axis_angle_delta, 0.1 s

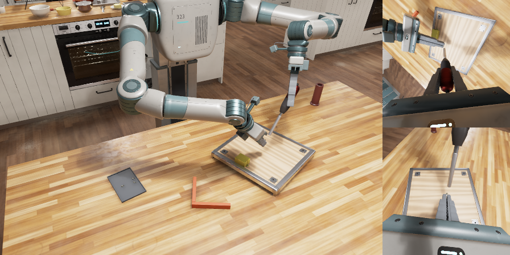R 620 71 101, -11 62 -77, 99 17 0, 2. L 612 181 248, 35 -24 -91, -66 63 -42, 32. Camera 1320 -554 820, -74 34 -58, 42 91 0

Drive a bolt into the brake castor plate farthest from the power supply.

right position: 0.0 0.4 0.1; rotation: -1.00 -0.01 -0.03 0.1; gripper: 0.0
left position: -0.1 -0.2 -0.3; rotation: -0.57 0.51 0.65 0.7; gripper: 2.2
